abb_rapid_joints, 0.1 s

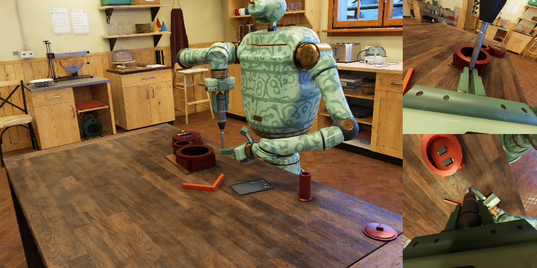R joints 96 2 -84 92 130 -117 59, 401 66 291, 0 0 -100, -94 33 0, 36. L joints 12 39 -36 102 125 -45 106, 398 79 110, 25 -94 -22, -97 -26 0, 7. Torso joints 350. Base. Camera 1233 1223 615, -51 -81 -29, -83 55 -6
T_ROB_R: MoveAbsJ [96.2,1.6,-84.4,91.7,129.6,-117.5,59.1], vmax, fine, tool0;
T_ROB_R: g_MoveTo 35.6;
T_ROB_L: MoveAbsJ [11.5,39.1,-36.3,101.8,124.7,-44.9,105.6], vmax, fine, tool0;
T_ROB_L: g_MoveTo 7.4;
Set_torso [350.0];
Set_base [0.0,0.0,0.0];

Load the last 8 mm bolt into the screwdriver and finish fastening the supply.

T_ROB_R: MoveAbsJ [97.9,2.1,-84.1,92.1,131.7,-117.9,59.5], vmax, fine, tool0;
T_ROB_R: g_MoveTo 25.6;
T_ROB_L: MoveAbsJ [10.1,40.9,-34.9,102.7,126.7,-45.8,104.7], vmax, fine, tool0;
T_ROB_L: g_MoveTo 16.7;
Set_base [0.0,-0.2,0.0];
